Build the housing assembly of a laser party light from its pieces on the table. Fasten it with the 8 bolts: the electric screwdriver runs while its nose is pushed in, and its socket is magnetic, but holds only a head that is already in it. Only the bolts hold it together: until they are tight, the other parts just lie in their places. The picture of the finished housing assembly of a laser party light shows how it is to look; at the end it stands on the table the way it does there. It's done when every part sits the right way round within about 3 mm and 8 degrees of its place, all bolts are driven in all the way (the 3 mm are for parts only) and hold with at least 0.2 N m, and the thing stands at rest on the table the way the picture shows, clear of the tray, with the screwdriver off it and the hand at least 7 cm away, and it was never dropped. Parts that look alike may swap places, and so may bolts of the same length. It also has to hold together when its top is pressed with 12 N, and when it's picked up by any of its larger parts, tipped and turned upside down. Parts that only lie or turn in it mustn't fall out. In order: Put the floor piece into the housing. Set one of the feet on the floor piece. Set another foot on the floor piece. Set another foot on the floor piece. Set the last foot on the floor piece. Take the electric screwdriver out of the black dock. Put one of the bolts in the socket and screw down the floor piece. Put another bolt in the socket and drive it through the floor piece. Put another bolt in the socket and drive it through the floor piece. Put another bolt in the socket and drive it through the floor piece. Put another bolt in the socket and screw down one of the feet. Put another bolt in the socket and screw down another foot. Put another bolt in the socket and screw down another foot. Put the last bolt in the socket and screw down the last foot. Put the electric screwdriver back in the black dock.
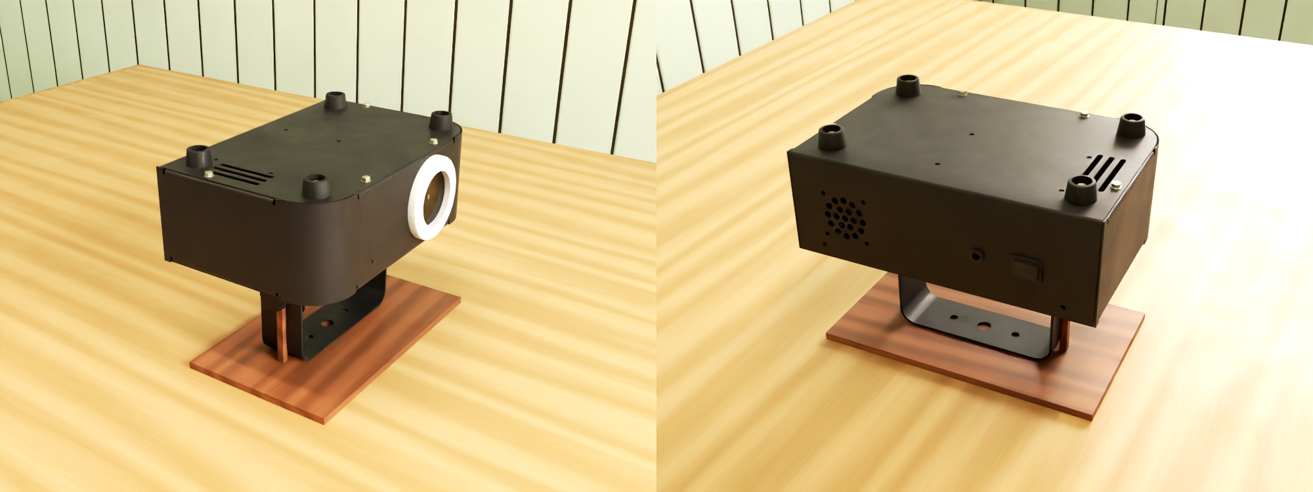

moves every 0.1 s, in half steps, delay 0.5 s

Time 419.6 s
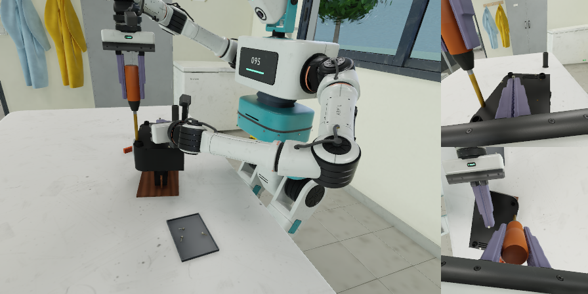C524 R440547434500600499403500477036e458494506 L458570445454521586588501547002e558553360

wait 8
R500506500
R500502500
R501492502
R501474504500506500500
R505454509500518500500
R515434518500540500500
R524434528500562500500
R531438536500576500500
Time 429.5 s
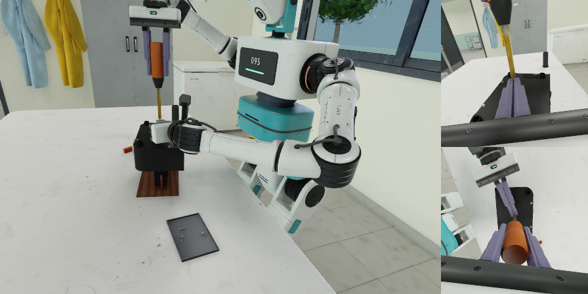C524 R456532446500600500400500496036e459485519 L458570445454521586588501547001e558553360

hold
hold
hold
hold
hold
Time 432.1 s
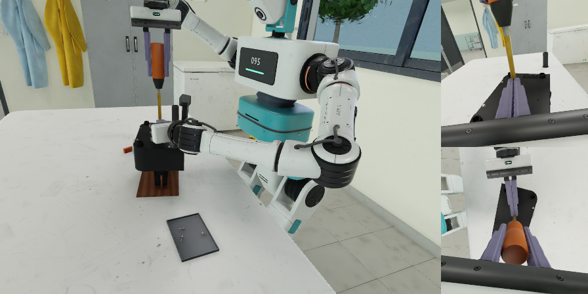C524 R456533446500600499403499477036e459486519 L458570445454521586588501547001e558553360

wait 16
L500500500500500500514
L500500500500500500512
hold
hold
hold
hold
R500496500 L502500499
R499486503 L506496487
R496474506 L516492471499500498500
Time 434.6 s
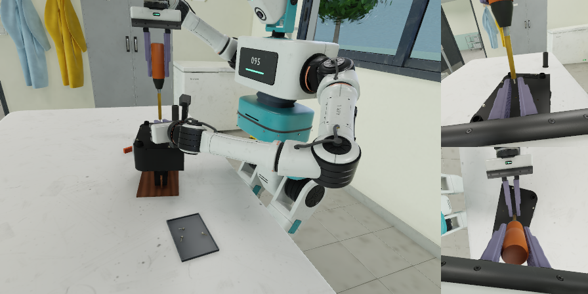C524 R456533446500600499403500477036e458486519 L458570445454521586588501547016e558553360

R483462525e513474519 L529488450492498488500
R467462547 L540486431483496476497
R452480571e496492563 L547498421476494466507
R444508584 L551516419471492457500
R443534583 L551530419468490454500e526422485
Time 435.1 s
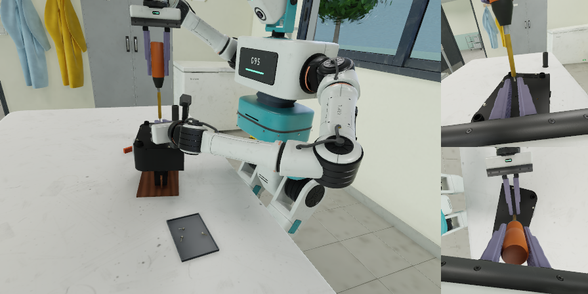C524 R456531446500600499403500477036e459486519 L459570443454521586588500547014e559553360

R452548569 L552540417465486453514
R469546544 L552548417464484455500
R485536524 L553554421462482458486
R496520508 L552558423462480458500
R500508500 L552562423463480460500
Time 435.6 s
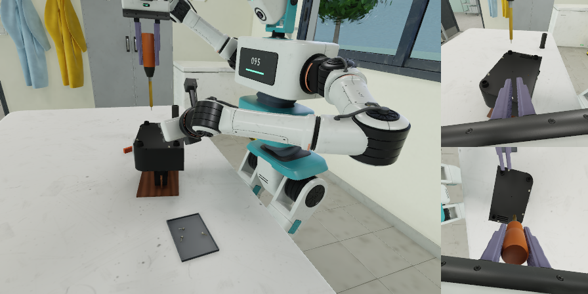C524 R444528463500600499403500477036e458483532 L470570424459549577583485553011e569537353

L551564426462478462500
L548566429461478465500
R500498500 L545572434460478469500e476486504
L543578439461476471500
L537582447462478475500
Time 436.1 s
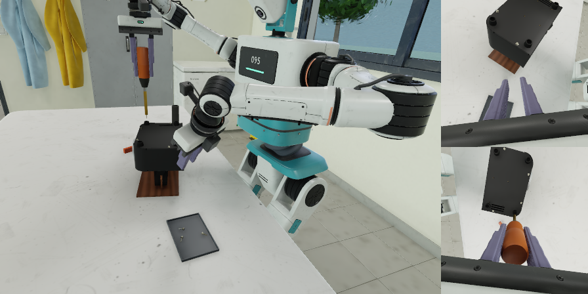C524 R438538471500600499403500477036e455490543 L484583402476584549564476573025e574524351

L529584461468482479500
L518566477479488488500
L509542490490494495500
L505522496
L502510499
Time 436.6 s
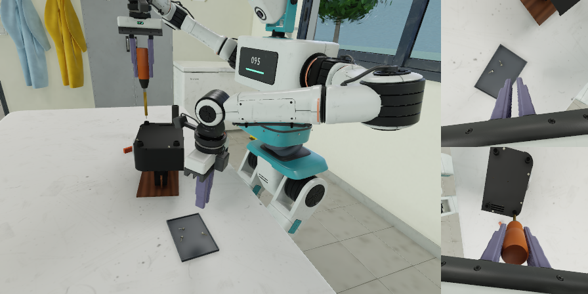C524 R438538471500600499403500477036e455490543 L497603385497599512540490591011e570521352

L500504500
hold
hold
hold
hold
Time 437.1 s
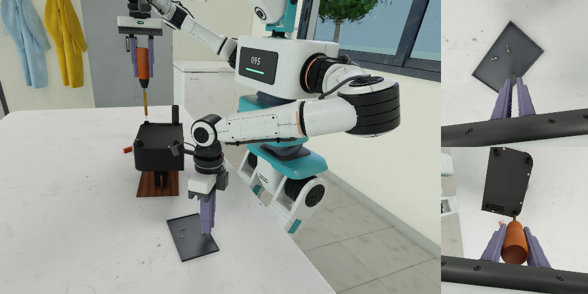C524 R438538471500600499403500477036e455490543 L500616380505600499532499595011e563524353

hold
hold
hold
hold
hold
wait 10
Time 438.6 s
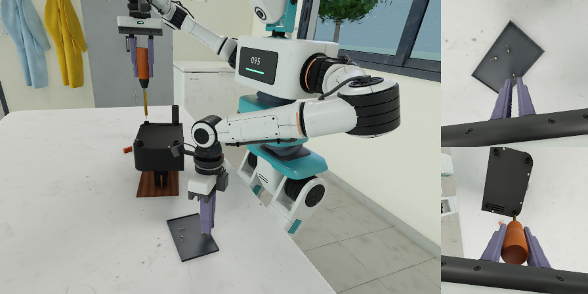C524 R438538471500600499403500477036e455490543 L500616380505600499532499595011e563525353

hold
hold
hold
hold
hold
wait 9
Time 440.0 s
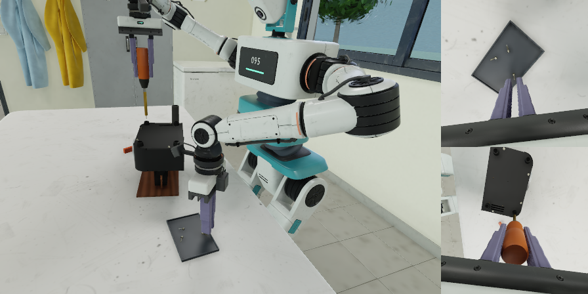C524 R438538471500600499403500477036e455490543 L500616380505600499533499595011e563525353

hold
hold
hold
hold
hold
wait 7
